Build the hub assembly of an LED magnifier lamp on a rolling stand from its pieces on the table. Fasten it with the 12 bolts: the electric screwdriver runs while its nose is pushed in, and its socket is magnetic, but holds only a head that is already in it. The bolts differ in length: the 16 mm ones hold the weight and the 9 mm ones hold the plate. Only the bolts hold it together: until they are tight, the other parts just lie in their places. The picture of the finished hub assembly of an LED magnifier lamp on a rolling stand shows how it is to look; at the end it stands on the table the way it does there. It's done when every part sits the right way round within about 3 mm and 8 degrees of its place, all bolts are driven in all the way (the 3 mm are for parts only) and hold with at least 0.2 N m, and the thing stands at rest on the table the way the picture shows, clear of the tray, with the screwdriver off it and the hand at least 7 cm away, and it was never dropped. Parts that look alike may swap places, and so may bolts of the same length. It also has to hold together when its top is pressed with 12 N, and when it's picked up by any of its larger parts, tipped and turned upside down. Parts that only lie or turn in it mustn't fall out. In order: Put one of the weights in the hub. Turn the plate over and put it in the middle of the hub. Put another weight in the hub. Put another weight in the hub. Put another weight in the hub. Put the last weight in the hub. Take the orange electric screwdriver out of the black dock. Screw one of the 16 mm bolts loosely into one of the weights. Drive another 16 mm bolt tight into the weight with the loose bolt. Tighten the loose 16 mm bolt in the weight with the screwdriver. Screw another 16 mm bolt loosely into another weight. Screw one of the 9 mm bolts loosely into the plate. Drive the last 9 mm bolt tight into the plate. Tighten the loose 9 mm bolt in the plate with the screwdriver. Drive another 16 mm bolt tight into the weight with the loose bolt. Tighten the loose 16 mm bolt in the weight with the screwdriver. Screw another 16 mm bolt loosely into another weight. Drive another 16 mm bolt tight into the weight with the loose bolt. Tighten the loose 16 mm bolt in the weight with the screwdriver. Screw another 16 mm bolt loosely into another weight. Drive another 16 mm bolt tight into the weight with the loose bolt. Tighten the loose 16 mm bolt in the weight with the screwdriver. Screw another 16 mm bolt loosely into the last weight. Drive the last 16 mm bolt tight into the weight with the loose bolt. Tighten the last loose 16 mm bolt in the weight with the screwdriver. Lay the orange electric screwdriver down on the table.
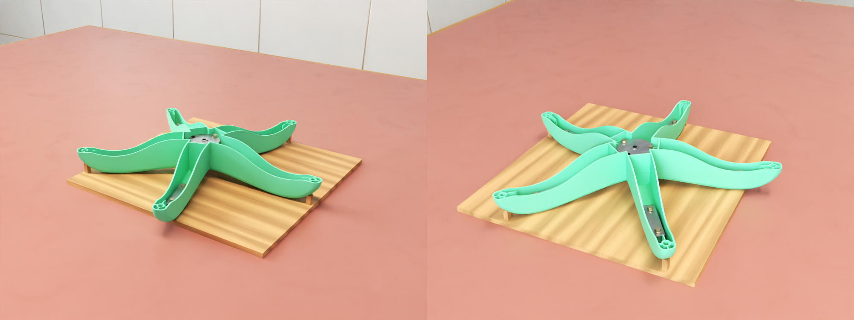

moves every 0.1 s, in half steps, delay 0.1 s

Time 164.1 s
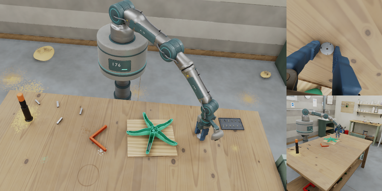C545 R608818487503600491538490408042e549700548

hold
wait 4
R497494503
R498490504
R498484504
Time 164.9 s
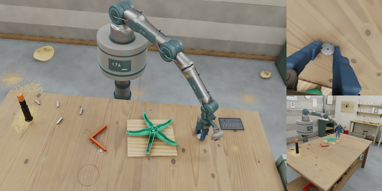C545 R608818487503600491538491408039e549699548

R498482504
R497478503
R497478503
hold
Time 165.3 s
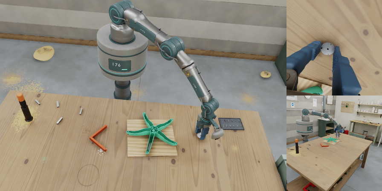C545 R608815487503600491538490408039e550696547

hold
R497496501
hold
hold
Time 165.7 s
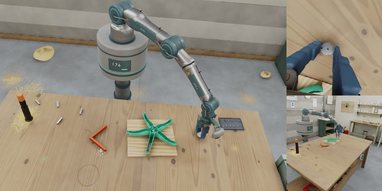C545 R608814487503600491538491408039e550694547

hold
R498490504499498502500
R498478504498492504500
R498468504496484505500
R497468505496474509500
